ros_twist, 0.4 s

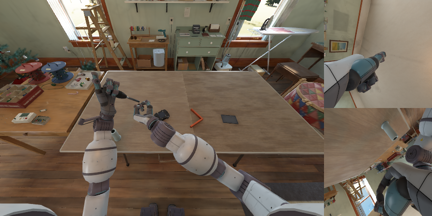R 590 111 1036, 98 10 16, -1 88 -47, 0, tips 23 51 133, 28 66 135, 9 55 83. L 494 185 1219, -29 -64 71, -91 -4 -41, 0, tips 87 -116 98, 32 -56 100, 7 -49 91. Base. Head 0 50. Camera 162 0 1490, 64 0 -77, 0 -100 0

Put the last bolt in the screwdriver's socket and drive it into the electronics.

right_twist: {linear: {x: 0.000, y: 0.000, z: 0.000}, angular: {x: 0.00, y: 0.00, z: 0.00}}
right_gripper: {position: 0.000}
right_thumb: {thumb_x: 0.000, thumb_y: 0.000, thumb_z: 0.000}
right_index: {index_x: 0.000, index_y: 0.000, index_z: 0.000}
right_middle: {middle_x: 0.000, middle_y: 0.000, middle_z: 0.000}
left_twist: {linear: {x: 0.000, y: 0.000, z: 0.000}, angular: {x: 0.00, y: 0.00, z: 0.00}}
left_gripper: {position: 0.000}
left_thumb: {thumb_x: 0.000, thumb_y: 0.000, thumb_z: 0.000}
left_index: {index_x: 0.000, index_y: 0.000, index_z: 0.000}
left_middle: {middle_x: 0.000, middle_y: 0.000, middle_z: 0.000}
cmd_vel: {linear: {x: 0.000, y: 0.000}, angular: {z: 0.000}}
head: {pan: 0.00, tilt: 0.00}
